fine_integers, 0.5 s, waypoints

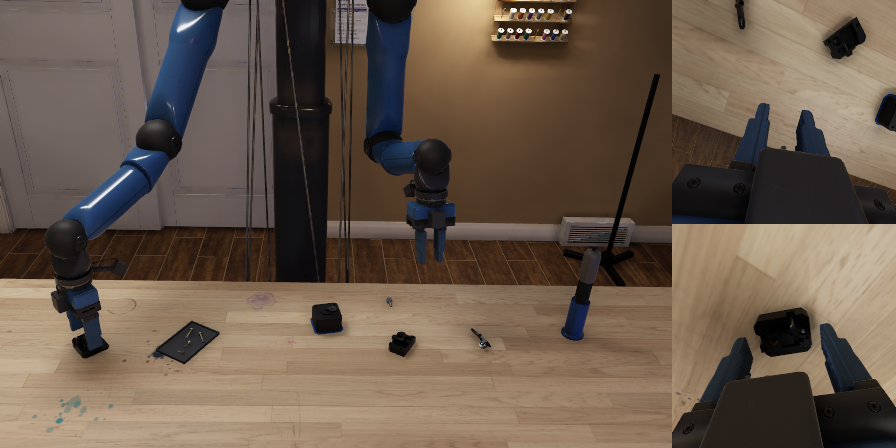R 570 -423 39, 0 0 -100, -74 -67 0, 72. L 432 301 152, 21 4 -98, 21 -98 0, 30. Base. Camera 1616 54 877, -88 3 -48, 2 100 3
56975,-42253,3946,-28669,12771,-45,7174,43234,30065,15189,-30864,-3259,-3306,3031,0,0,0

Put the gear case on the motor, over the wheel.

57031,-42171,1657,-28667,12763,-62,7174,43248,30060,15187,-30864,-3258,-3305,3031,4,0,0
